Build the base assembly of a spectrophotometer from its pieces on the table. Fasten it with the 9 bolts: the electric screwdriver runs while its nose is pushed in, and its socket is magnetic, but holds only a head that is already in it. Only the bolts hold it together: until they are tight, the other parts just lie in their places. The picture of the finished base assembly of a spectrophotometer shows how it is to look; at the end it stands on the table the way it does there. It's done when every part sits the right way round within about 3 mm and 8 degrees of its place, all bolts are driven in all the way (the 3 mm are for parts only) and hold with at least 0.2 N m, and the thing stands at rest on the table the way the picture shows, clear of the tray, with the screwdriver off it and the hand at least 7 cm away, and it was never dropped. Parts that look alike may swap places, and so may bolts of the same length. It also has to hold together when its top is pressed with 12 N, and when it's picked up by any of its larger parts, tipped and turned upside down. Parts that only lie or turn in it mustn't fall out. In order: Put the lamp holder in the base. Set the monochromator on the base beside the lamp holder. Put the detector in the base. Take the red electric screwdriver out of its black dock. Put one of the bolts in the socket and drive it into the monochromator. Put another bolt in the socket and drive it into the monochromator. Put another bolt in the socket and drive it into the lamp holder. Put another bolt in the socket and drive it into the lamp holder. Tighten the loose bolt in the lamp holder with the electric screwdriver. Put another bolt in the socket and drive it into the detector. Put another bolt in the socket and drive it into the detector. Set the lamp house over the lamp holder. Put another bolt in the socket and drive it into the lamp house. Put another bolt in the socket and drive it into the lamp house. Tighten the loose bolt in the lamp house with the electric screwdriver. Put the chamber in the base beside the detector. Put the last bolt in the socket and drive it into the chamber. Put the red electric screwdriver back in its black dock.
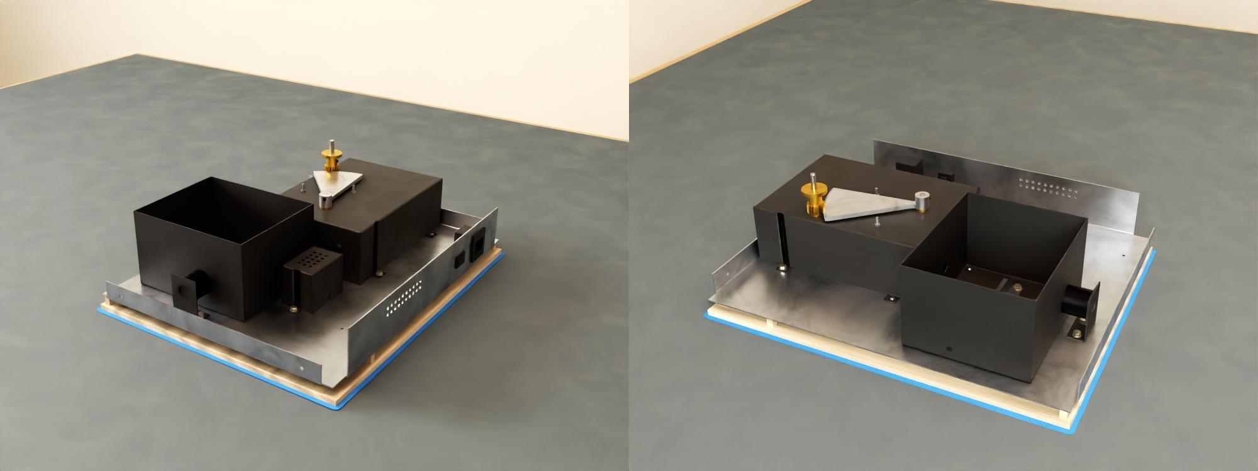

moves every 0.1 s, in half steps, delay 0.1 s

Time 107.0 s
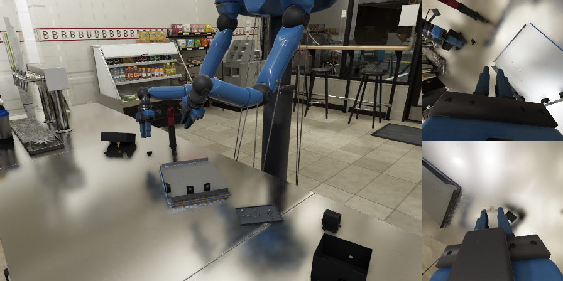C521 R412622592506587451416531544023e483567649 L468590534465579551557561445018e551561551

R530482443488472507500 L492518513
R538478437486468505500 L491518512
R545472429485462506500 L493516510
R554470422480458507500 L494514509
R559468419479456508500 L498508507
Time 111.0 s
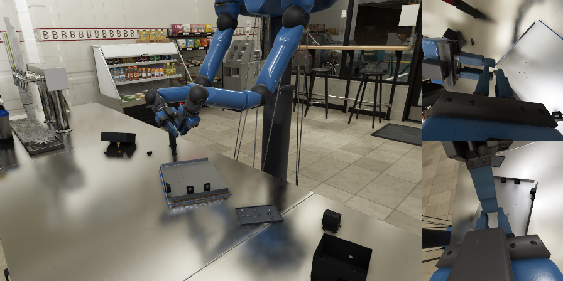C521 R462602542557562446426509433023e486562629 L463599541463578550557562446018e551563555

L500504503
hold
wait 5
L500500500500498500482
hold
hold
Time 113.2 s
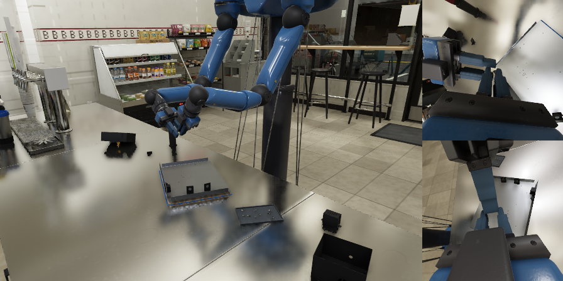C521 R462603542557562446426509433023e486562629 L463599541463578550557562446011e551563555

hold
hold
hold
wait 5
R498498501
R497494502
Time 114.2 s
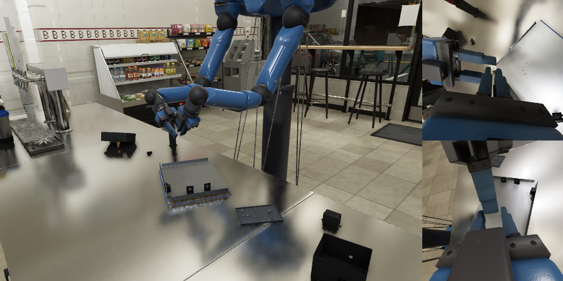C521 R462602542557562446426509433037e486562629 L463600541463578550557562446011e551563555

R495492506
R491488512
R488486514
R484482515
R480478517
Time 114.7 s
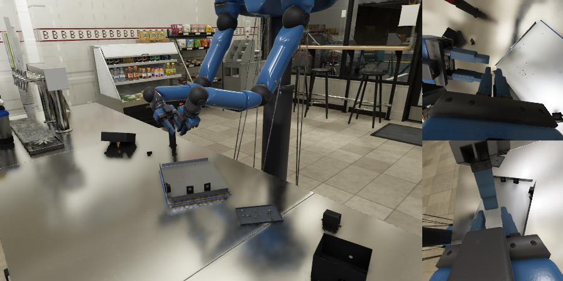C521 R459599545557562446426509433037e485562630 L463600541463578550557562446011e551563555

R483480518
R486484515
R490488510
R493490508
hold
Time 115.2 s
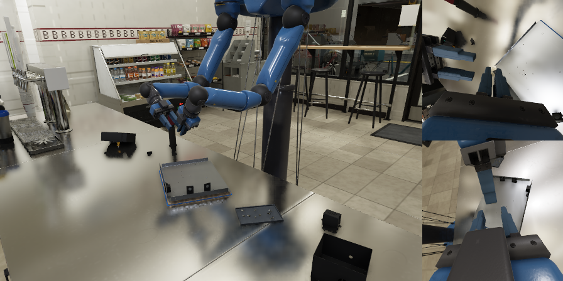C521 R455595548557562446426509433037e483562631 L463600541463578550557562446011e551563555

hold
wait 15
R499498506 L500498500
R500498513 L502496499
R498500521 L503494498
R497500530 L504492495
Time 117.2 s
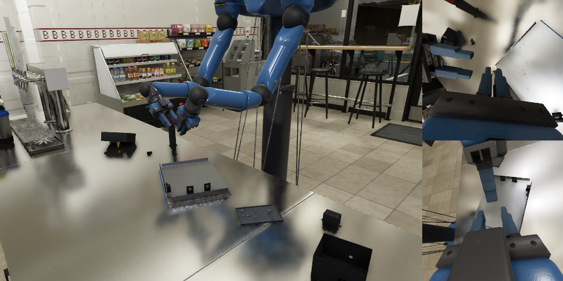C521 R455595550557562446426509433037e484563633 L463599540463578550557562446011e551563555

R496498535 L505490494
R498500534 L504488495
R499500528 L505492496
R498500521 L503494498
R498500511
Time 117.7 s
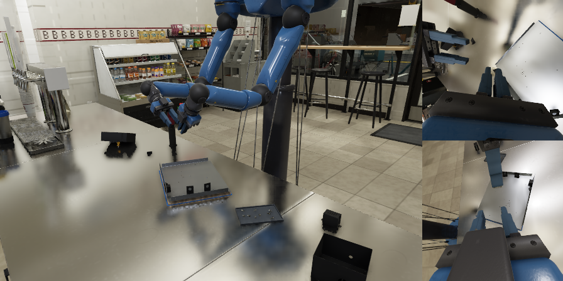C521 R454595558557562446426509433037e485565637 L464597539463578550557562446011e552563554

L500498497
hold
hold
hold
B500498500
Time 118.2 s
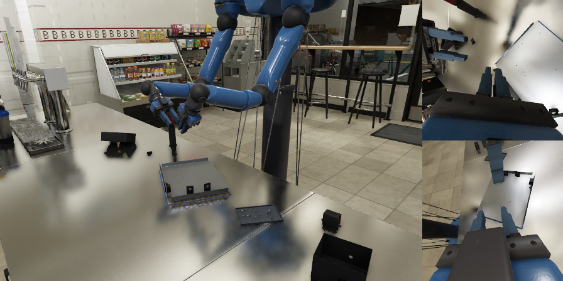C521 R454595560557562446426509433037e486565638 L465597539463578550557562446011e551563554

B500489500
L500500503 B500477500
B500465500
B500457500
B500450500
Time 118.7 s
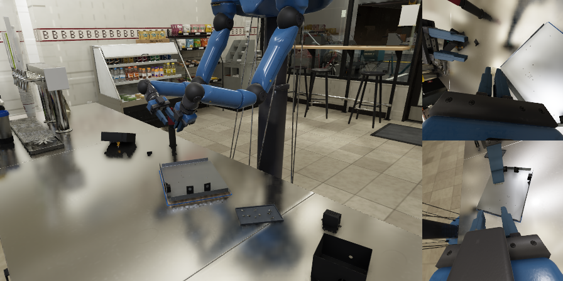C521 R447595568557562446426509433037e480565645 L458597547463578550557562446011e546563561

B500448500
B500450501
B500455501
R505498496 B500461500
B500471500
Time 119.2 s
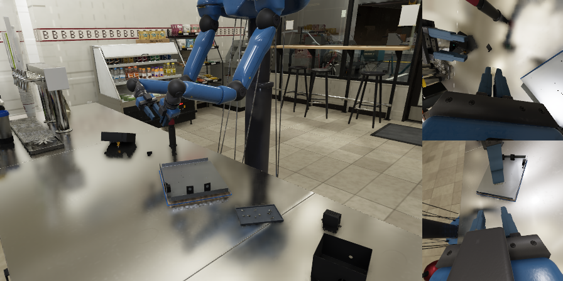C521 R427595591557562446426509433037e459565669 L438597570463578550558561446011e525563585

B500484500
hold
hold
hold
hold
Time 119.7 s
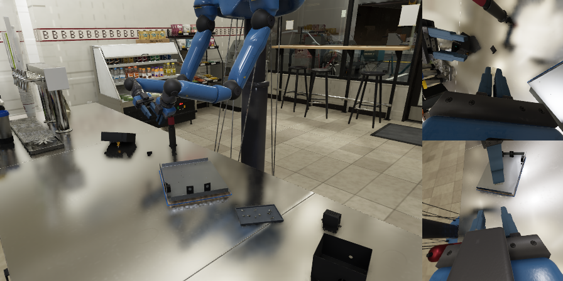C521 R425595593557562446426509433037e456565672 L436597572463578550557562446011e522563588

hold
hold
hold
hold
hold
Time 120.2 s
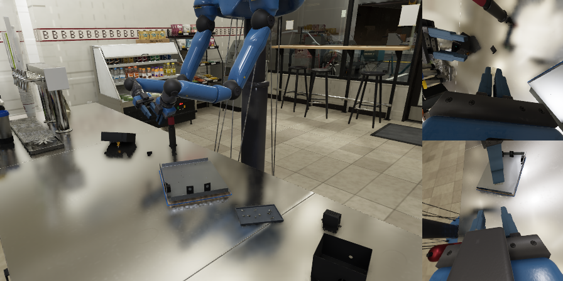C521 R425595594557562446426509433037e456565672 L435597573463578550558561446011e522563588

hold
hold
hold
hold
hold
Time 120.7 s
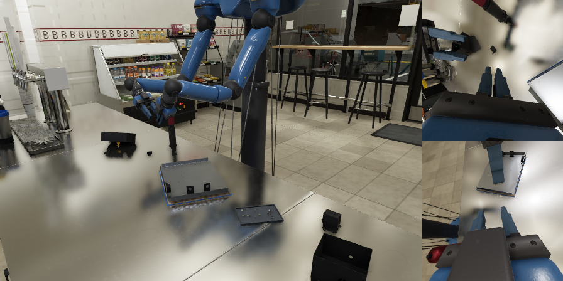C521 R425595594557562446426509433037e456565672 L435597573463578550558562446011e522563588

hold
hold
L502502499500498497500
L504504495501492494500
L506508491503484490500
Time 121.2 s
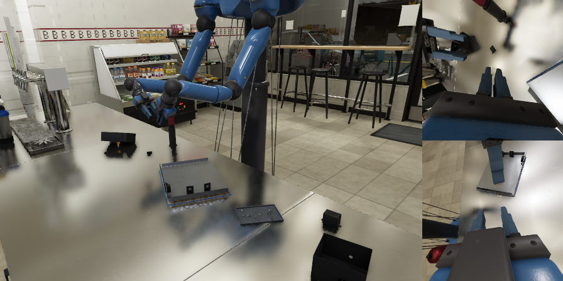C521 R425595593557562446426509433037e456565672 L436597572463579549560561448011e523563588

L511514484505474484500
L516520478507464475500
L520526473507456472500
L520530470507450470500
L522530469508446467500
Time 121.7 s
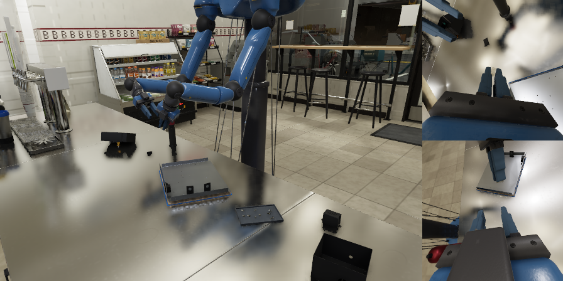C521 R425595593557562446426509433037e456565672 L439603567465584542584548474011e524564588

L523532468508444467500
L524532465506442468500
L524532465505442469500
L524532465506442471500
L524532465504440472500
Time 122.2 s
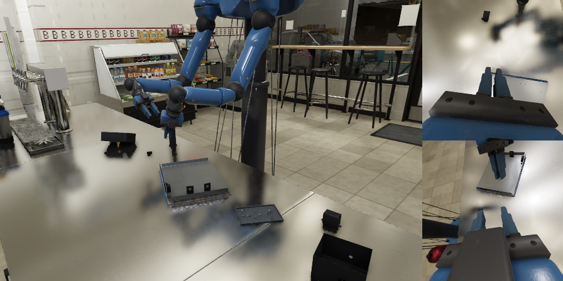C521 R425595593557562446426509433037e456565672 L446613556473592529593517533011e526564587

L522532466503440473500
L523532468501440474500
L525532467499438476500
L527532465499438476500
L527532465499438478500
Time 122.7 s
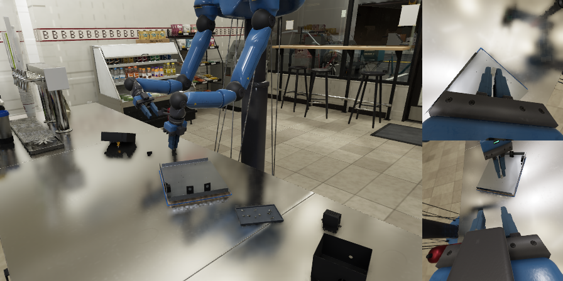C521 R425595593557562446426509433037e456565672 L452621548481597518564498577011e526564587

L525532464497438480500
L528532464494438479500
L527532465494438482500
L525534467492440483500
L522534469492446486500
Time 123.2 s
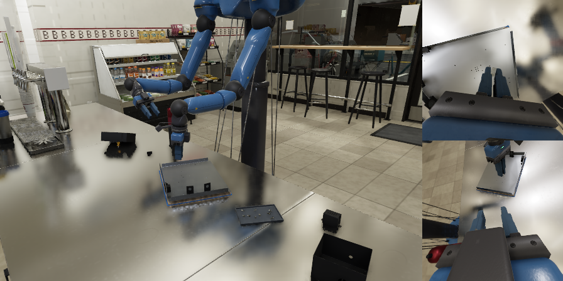C521 R425595593557562446426509433037e456565672 L460630537493600507509494599011e525563585

L518532474493456490500
L515532484494466492500
L512528489495478494500
L505520494498488497500
L500514497
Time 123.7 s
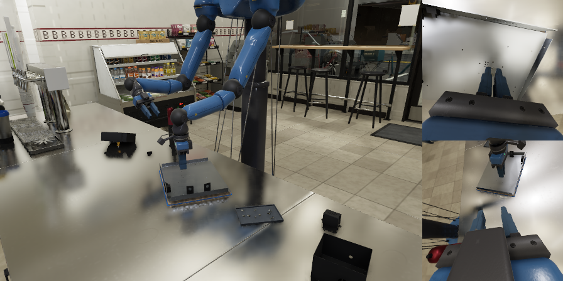C521 R425595593557562446426509433037e456565672 L464639532501600500475500597011e523561582

L502508499
hold
L500500500
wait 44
L500500500
L500504500
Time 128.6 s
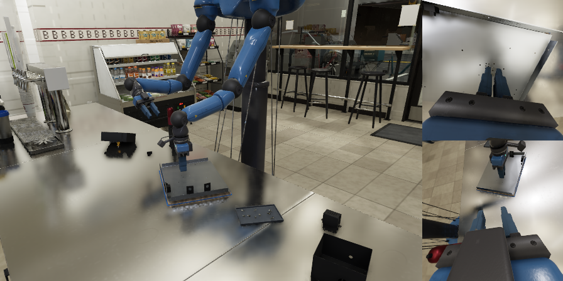C521 R425595593557562446426509433037e456565672 L464641531501600500474500597011e522560581

L497508500
L496512498498500501500
L496512498
L497510500
L498508501
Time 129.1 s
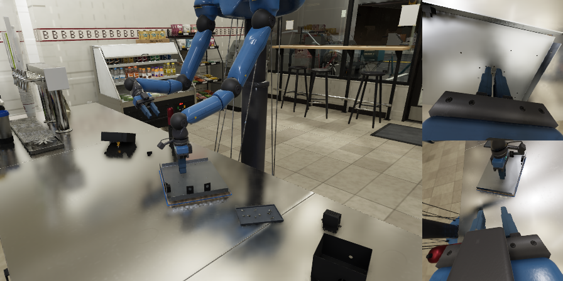C521 R425595593557562446426509433037e456565672 L463644531500600499474501597011e521559580

L500506500
hold
hold
L503504500
hold
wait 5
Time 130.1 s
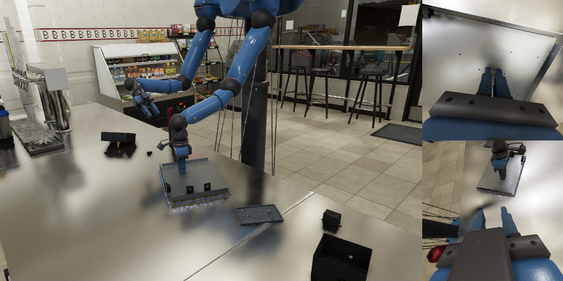C521 R425595594557562446426509433037e456565672 L462644531500600499474501597011e520558580

hold
hold
hold
hold
hold
hold
hold
hold
hold
hold
L501502502
L501500502
L501498502
L501500502
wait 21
L500500500500500500515
L500500500500500500509
hold
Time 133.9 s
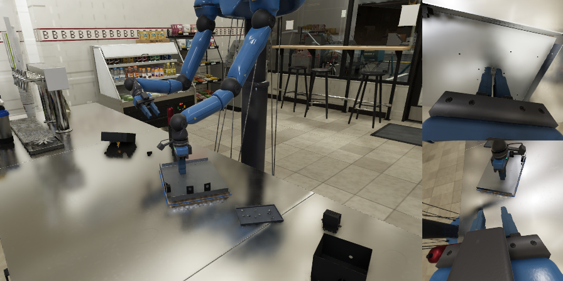C521 R425595593557562446426509433037e456565672 L463644531500600499474501597011e521558580

hold
hold
hold
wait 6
L503498500
L503496500
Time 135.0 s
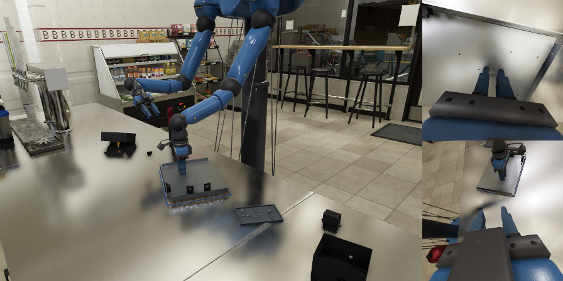C521 R425595593557562446426509433037e456565672 L463644531500600499474501597020e521559580

L501494502
L500492500
L500490500
L500490500
L500492500
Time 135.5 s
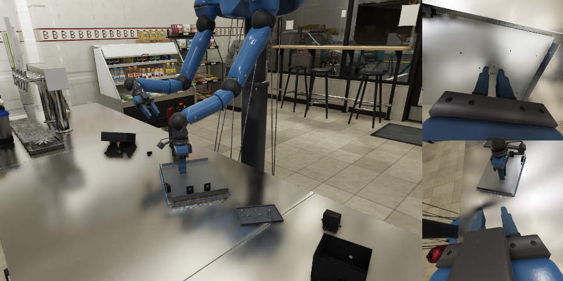C521 R425595593557562446426509433037e456565672 L463642531500600499474501597020e522559581

hold
L500496500
hold
hold
hold
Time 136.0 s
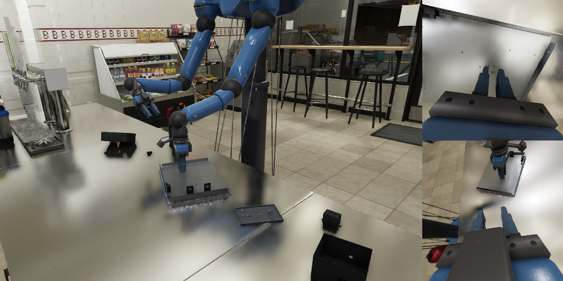C521 R425595593557562446426509433037e456565672 L463641531500600499474501597020e522560581

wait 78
L500500500500502500500
L500502500500504500500
L502502499500510500500
L503504500500516500500
L501506502500516500500
L501508502500514500500
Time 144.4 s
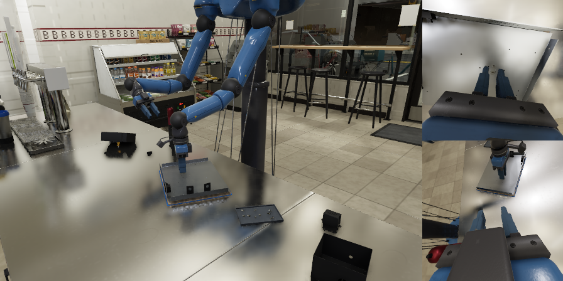C521 R425595593557562446426509433037e456565672 L463642531500600499483501599020e521559581

L500508500500510500500
L502508499500506500500
L502508499
L500506500
hold
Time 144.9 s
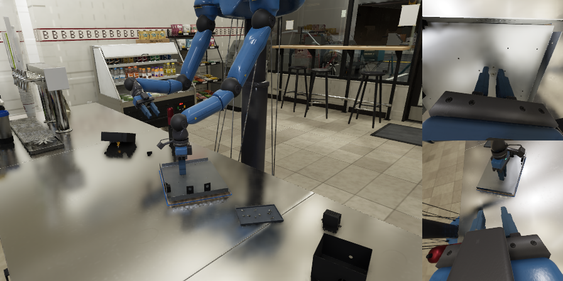C521 R425595593557562446426509433037e456565672 L463645531500600499490501599020e521559580

hold
L501500502500500500480
hold
hold
hold
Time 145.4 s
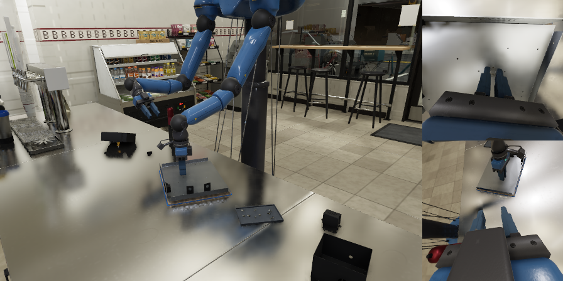C521 R425595593557562446426509433037e456565672 L463645531500600499490501599011e521559580

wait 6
L500498500
L500498500500498500500
L500496500500494500500
L500496500500488500500
L500498500500482500500
L500500500500482500500
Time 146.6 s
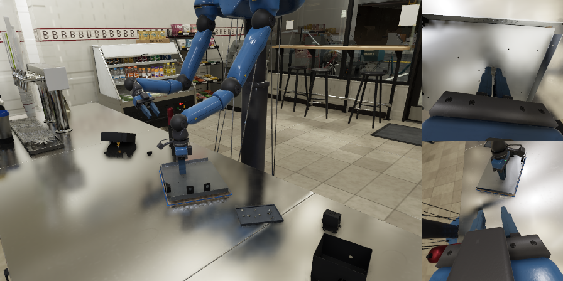C521 R425595593557562446426509433037e456565672 L463644531500600499485501599011e521559580

L498504501500486500500
L498504501500492500500
L500502500
hold
hold
hold
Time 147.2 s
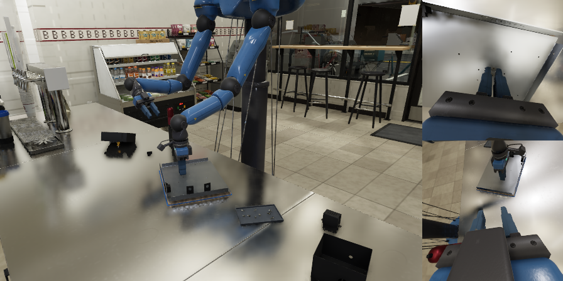C521 R425595594557562446426509433037e456565672 L463645531500600499474501597011e520558580

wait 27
L501500502
L501496502
L500498500
L500502500
hold
hold
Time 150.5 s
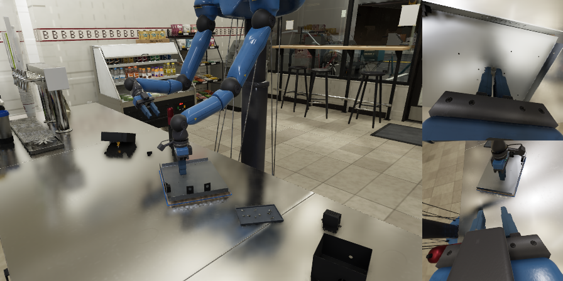C521 R425595593557562446426509433037e456565672 L463645531500600499474501597011e520558580

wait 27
L500498500
L500496500
L500500500
hold
hold
L500500500
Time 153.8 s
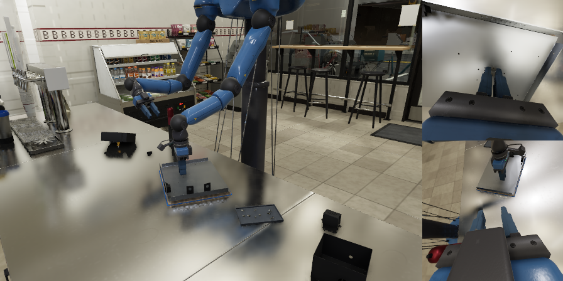C521 R425595593557562446426509433037e456565672 L463645531500600499474501597011e520558580

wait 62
L500500500500500500515
L500500500500500500509
hold
hold
hold
hold
hold
hold
hold
hold
hold
hold
L501498502
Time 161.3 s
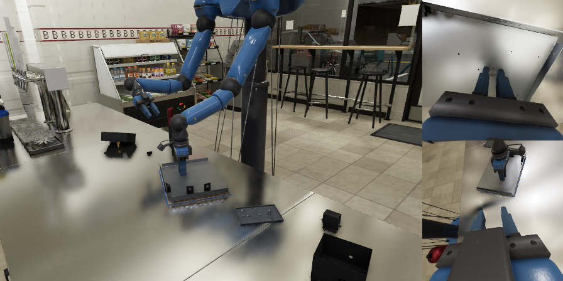C521 R425595593557562446426509433037e456565672 L463645531500600499474501597020e520558580

L501496502
L500494500
L500492500
L500490500
L500490500
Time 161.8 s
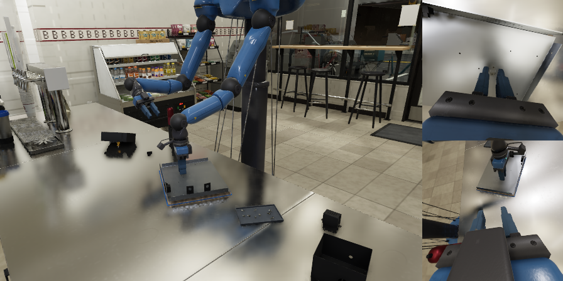C521 R425595593557562446426509433037e456565672 L463643531500600499474501597020e521559581

L500492500
L501494502
hold
hold
hold
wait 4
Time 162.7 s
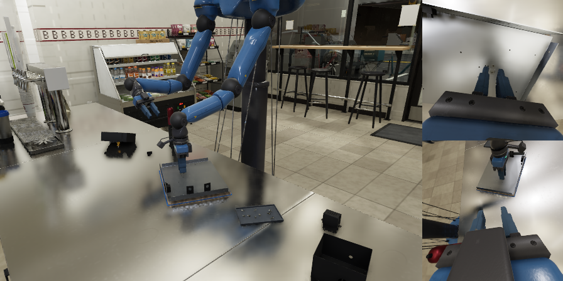C521 R425595593557562446426509433037e456565672 L463642531500600499474501597020e521559581

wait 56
R498500504502502499522 L500498500
R486504515508512497500 L500492500
R471510529517524492500 L500484500
R459514545524538489500 L501476502
R449516558529548486500 L501474502
R442520563532552483500 L501480502
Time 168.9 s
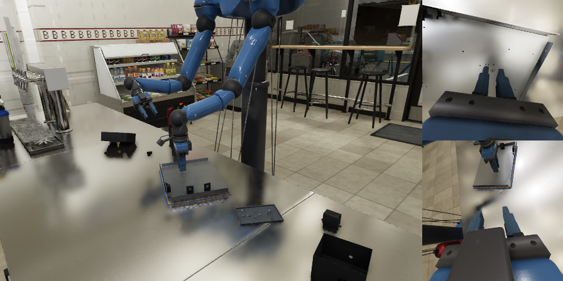C521 R419597600550565444416521449051e457567675 L463639531500600499474501597020e522560582

R441520564532552483500 L500488500
R442520563530552483500 L500494500
R441522561528554484500
R441522561526556485500
R442520563525556484500
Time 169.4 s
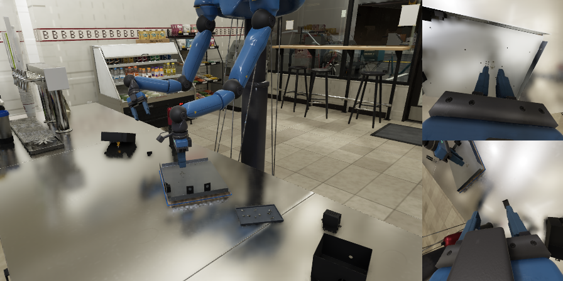C521 R401603619531576443411544511059e457568683 L463636532500600499474501597020e523561582

R443518565522556483500
R442518563522556483500
R443520565521556484500
R442520566521558484500
R442522566519558486500
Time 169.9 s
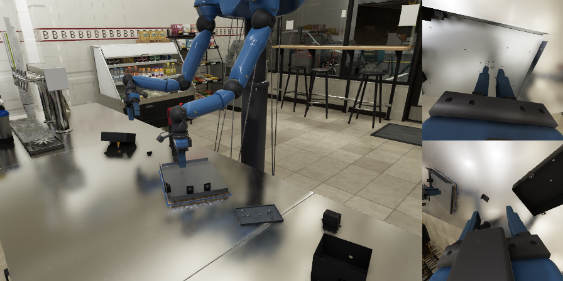C521 R385609637514584448440549563059e454568688 L463636532500600499474501597020e523561582

R442520566518558487500
R444518566516560485500
R444518566515560486500
R443518565514558489500
R447520559513554490500
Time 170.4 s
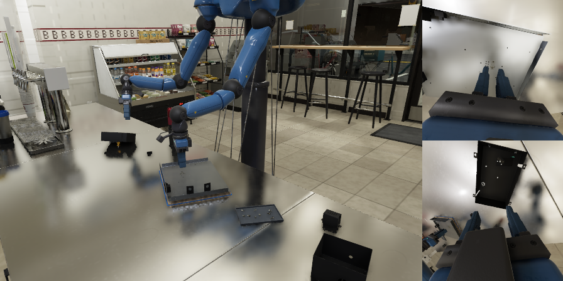C521 R369615656499591458492542591059e448565691 L463636532500600499474501597020e523561582

R462526546510540493500
R479532528505524496500
R491528512503512500500
R500522503
R503512500
